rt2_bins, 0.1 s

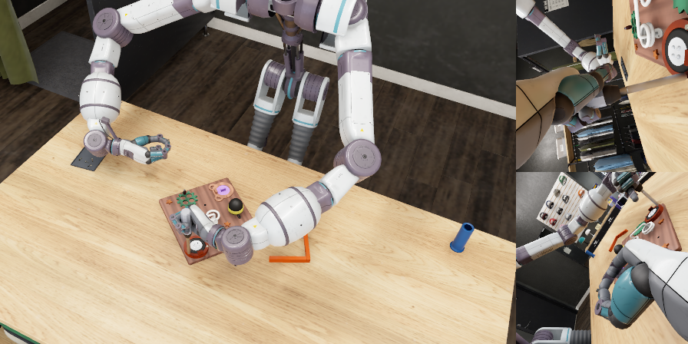R 451 -248 885, -82 57 -3, 57 82 -6, 0, tips 24 49 133, 28 65 136, 9 55 84. L 804 -42 923, 46 -83 -30, 84 52 -14, 0, tips 82 -119 98, 31 -41 81, 7 -45 72. Base. Camera 1550 543 2149, -64 -26 -72, -43 90 5

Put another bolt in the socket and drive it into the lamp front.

0 133 135 128 130 133 124 255 128 128 128 128 128 128 128 128 128 128 128 128 128 128 128 255 128 128 128 128 128 128 128 128 128 128 128 128
